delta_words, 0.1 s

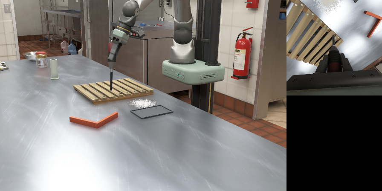R -138 263 1406, -38 91 -17, -16 -24 -96, 35. Base. Camera 455, 0 30 95, 100 0 0

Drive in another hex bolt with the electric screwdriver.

R right 24 up 3 near 3 tipaway 9 tipright 2 close 10 B500500500
